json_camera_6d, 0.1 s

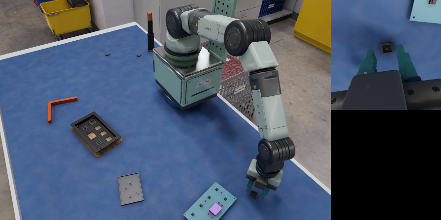R 306 270 877, 0 72 69, -87 -34 36, 39. Camera 1602, 0 -72 -69
{"arm": {"position": [0.306, 0.270, 0.877], "rotation": [-0.493, 0.603, -0.627, -0.870, -0.341, 0.356], "gripper": 0.039}}

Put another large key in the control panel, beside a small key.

{"arm": {"position": [0.306, 0.271, 0.878], "rotation": [-0.501, 0.600, -0.624, -0.866, -0.347, 0.361], "gripper": 0.039}}
